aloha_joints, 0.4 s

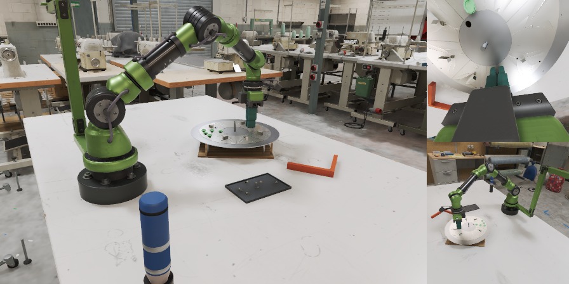R joints 11 49 35 74 -50 77 -157, 516 81 72, -1 0 -100, 33 94 0, 6. Camera -172 -743 401, 51 79 -35, 84 -54 1
[0.197, 0.863, 0.602, 1.295, -0.872, 1.338, -2.733, 0.07]

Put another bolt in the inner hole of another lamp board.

[0.198, 0.868, 0.601, 1.295, -0.872, 1.332, -2.731, 0.00]
